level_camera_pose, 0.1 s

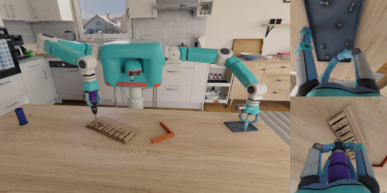R -287 363 765, -1 100 -1, 95 0 -30, 29, tips 0 -21 122, 21 0 122, 0 21 122, -21 0 122. L 588 521 781, 0 100 0, -79 0 61, 0, tips 0 5 111, 82 0 119, 0 -6 111, -83 0 118. Base. Camera 535, -1 40 92, 100 2 0
R428591441499600499595500470029t500500500i500500500m500500500r500500500 L647630445500600500421500561000t500500500i500500500m500500500r500500500 B500500500

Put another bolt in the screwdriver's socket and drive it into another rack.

R428591441499600499596501473014t499523487i471500483m498469480r531500480 L647627445500600500421500561000t500498499m500503498
